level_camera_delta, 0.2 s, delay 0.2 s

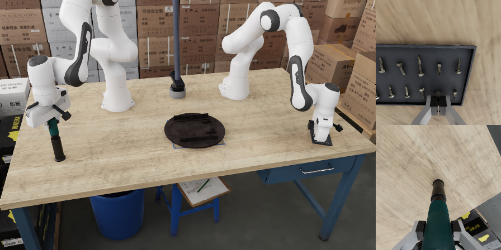R -535 772 1136, 0 100 0, -45 0 -89, 36. L 686 941 1343, 0 100 0, -18 0 -98, 2. Camera 961, 2 56 83, 100 -4 0

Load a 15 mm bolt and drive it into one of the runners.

R501420501500500500490 L474452501503469521499
